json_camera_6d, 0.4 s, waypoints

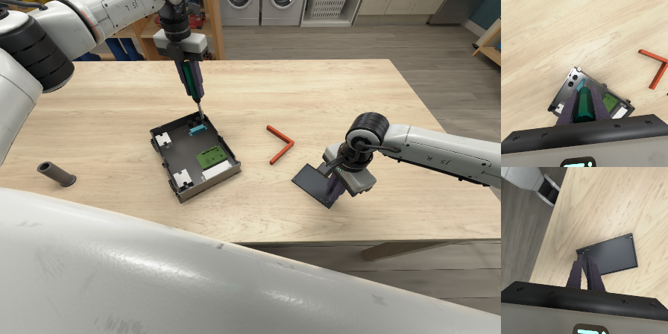R 247 84 573, 9 58 81, -33 -75 57, 11. L -181 -247 618, 1 54 84, 96 23 -15, 29. Base. Camera 569, 0 -54 -84
{"right": {"position": [0.247, 0.084, 0.573], "rotation": [-0.939, 0.318, -0.129, -0.332, -0.749, 0.573], "gripper": 0.011}, "left": {"position": [-0.181, -0.247, 0.618], "rotation": [0.277, -0.812, 0.513, 0.961, 0.230, -0.155], "gripper": 0.029}, "base": [0.000, 0.000, 0.000]}

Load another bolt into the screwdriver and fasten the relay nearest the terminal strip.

{"right": {"position": [0.251, 0.089, 0.571], "rotation": [-0.931, 0.343, -0.123, -0.347, -0.729, 0.590], "gripper": 0.011}, "left": {"position": [-0.181, -0.248, 0.617], "rotation": [0.277, -0.812, 0.514, 0.961, 0.230, -0.155], "gripper": 0.000}, "base": [0.000, 0.000, 0.000]}
